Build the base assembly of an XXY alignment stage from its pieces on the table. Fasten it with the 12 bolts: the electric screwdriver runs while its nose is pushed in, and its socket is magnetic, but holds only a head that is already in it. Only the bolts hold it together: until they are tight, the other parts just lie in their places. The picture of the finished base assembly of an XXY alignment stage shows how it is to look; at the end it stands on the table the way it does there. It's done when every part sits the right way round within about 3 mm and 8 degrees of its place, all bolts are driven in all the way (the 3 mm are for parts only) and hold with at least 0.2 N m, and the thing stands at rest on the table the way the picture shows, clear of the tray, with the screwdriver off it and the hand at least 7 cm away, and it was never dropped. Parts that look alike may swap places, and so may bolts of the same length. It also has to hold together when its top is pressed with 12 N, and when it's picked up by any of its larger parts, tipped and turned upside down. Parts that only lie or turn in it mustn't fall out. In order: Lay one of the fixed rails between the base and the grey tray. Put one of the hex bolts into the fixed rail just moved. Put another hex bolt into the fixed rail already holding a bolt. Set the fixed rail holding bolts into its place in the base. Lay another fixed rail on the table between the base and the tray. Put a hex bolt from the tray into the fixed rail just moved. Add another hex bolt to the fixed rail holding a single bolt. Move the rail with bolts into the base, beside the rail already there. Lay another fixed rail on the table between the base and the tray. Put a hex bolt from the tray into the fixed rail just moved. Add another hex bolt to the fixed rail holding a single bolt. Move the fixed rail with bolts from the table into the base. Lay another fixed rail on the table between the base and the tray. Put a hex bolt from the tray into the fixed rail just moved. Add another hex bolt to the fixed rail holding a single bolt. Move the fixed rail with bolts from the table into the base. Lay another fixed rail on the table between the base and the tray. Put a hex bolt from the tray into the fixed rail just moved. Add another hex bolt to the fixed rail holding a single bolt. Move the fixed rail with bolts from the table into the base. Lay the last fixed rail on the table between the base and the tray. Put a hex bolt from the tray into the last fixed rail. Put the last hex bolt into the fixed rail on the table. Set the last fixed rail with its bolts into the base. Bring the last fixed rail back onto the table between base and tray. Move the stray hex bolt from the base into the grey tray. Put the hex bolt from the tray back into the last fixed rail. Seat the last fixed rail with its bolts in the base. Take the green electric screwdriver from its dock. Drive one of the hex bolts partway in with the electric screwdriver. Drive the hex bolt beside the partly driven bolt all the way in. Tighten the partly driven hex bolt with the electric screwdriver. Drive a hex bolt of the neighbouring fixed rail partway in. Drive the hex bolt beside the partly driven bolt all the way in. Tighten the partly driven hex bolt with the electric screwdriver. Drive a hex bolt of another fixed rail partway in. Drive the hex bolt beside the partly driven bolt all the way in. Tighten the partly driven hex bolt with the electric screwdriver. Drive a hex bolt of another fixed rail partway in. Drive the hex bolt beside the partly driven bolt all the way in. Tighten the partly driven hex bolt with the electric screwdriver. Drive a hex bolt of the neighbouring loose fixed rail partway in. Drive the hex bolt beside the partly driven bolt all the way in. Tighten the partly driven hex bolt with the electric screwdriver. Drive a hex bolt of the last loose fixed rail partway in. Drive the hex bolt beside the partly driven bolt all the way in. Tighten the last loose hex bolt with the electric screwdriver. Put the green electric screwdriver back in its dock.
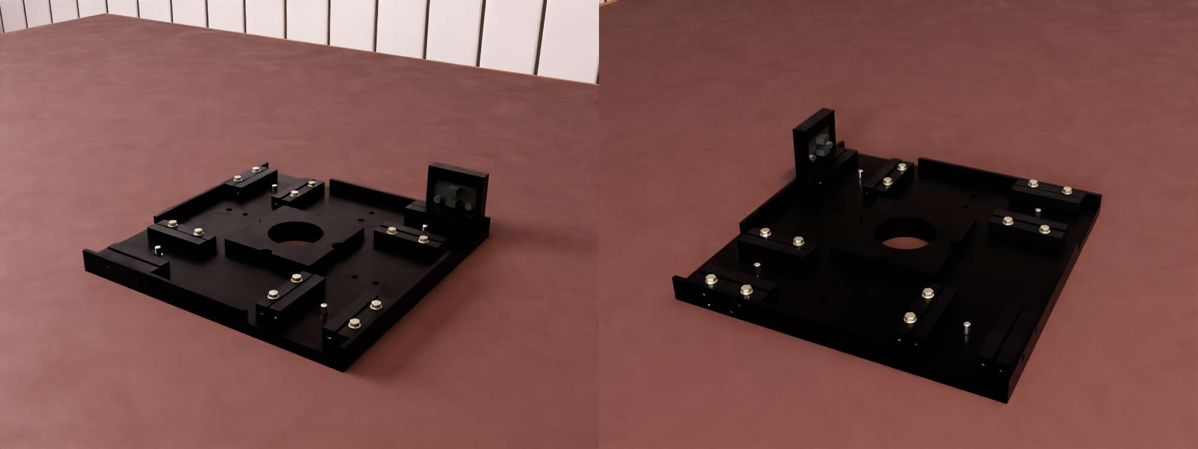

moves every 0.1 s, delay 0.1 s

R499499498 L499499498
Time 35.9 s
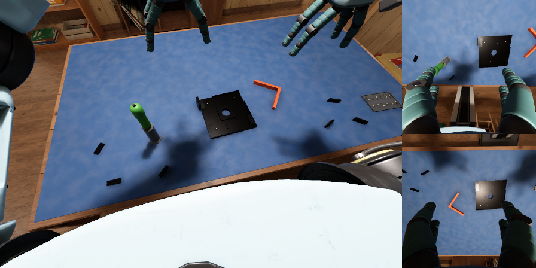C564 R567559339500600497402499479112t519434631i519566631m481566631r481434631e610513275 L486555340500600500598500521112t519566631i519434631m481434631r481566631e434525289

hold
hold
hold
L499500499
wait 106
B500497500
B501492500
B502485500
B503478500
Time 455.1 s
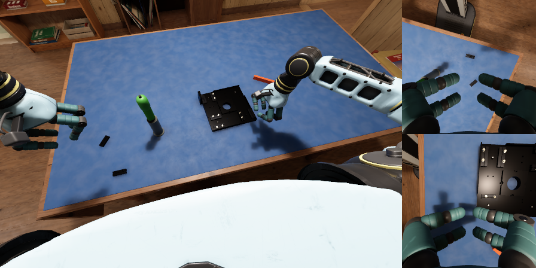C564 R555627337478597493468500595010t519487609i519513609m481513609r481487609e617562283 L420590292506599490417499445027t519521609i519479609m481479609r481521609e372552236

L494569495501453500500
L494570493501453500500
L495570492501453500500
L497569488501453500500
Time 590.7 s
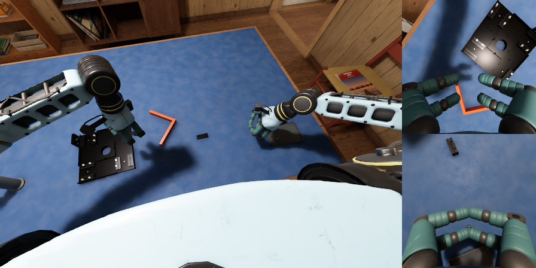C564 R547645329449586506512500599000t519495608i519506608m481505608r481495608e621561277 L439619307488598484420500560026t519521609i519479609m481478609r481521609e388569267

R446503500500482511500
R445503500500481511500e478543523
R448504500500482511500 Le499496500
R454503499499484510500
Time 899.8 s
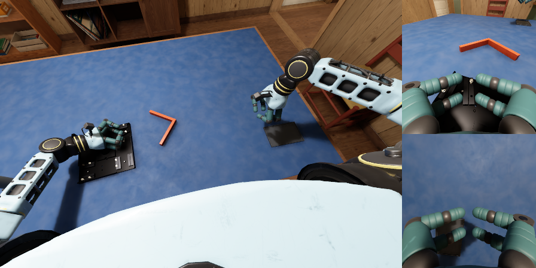C564 R555631336478597493468500595010t519487609i519513609m481513609r481487609e618566283 L418650327573541555560501420019t519517609i519483609m481482609r481518609e390598228

hold
hold
hold
hold
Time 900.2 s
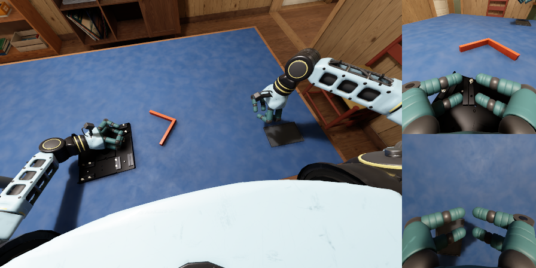C564 R555631336478597493468500595010t519487609i519513609m481513609r481487609e618566283 L418650327573541555560500420019t519517609i519483609m481482609r481518609e390598228

hold
L500500499501500500500
hold
hold
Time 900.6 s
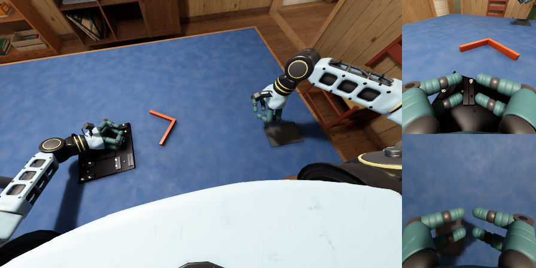C564 R555631336478597493468500595010t519487609i519513609m481513609r481487609e618566283 L418650327573541555560501420019t519517609i519483609m481483609r481518609e390598228

L500500500
hold
hold
hold
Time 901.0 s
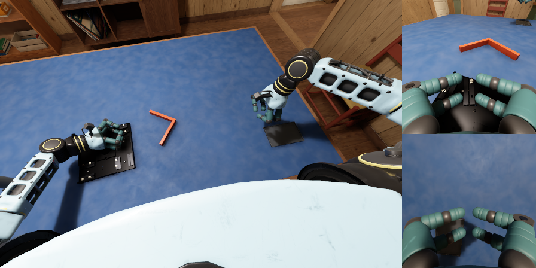C564 R555631336478597493468500595010t519487609i519513609m481513609r481487609e618566283 L418650328573541555560501420019t519517609i519483609m481483609r481518609e390598228

hold
hold
hold
Lr500500501
hold
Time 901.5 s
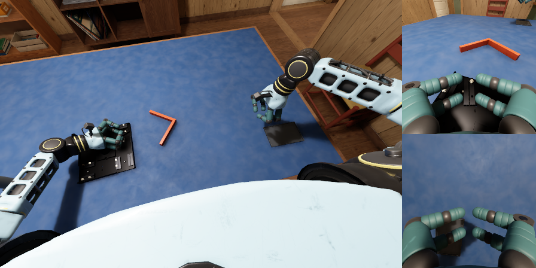C564 R555631336478597493468500595010t519487609i519513609m481513609r481487609e618566283 L418650328573541555560501420019t519517609i519483609m481483609r481518609e390598228

hold
hold
hold
hold
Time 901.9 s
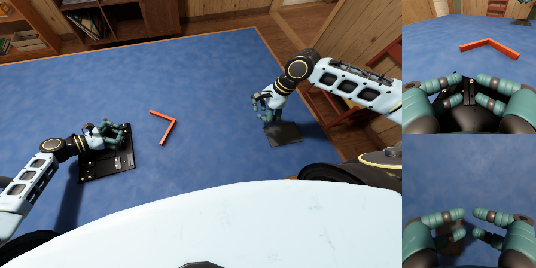C564 R555631336478597493468500595010t519487609i519513609m481513609r481487609e618566283 L418650328573541555560501420019t519517609i519483609m481483609r481518609e390598228

hold
hold
hold
hold
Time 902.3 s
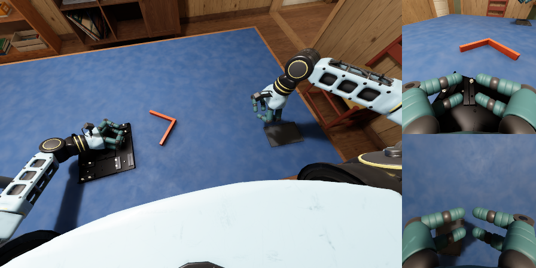C564 R555631336478597493468500595010t519487609i519513609m481513609r481487609e618566283 L418650328573541555560501420019t519517609i519483609m481483609r481518609e390598228

hold
hold
hold
hold
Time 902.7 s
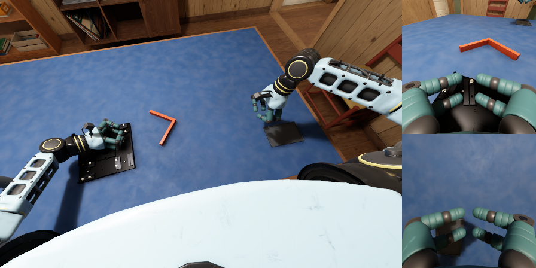C564 R555631336478597493468500595010t519487609i519513609m481513609r481487609e618566283 L418650328573541555560501420019t519517609i519483609m481483609r481518609e390598228

hold
hold
hold
hold
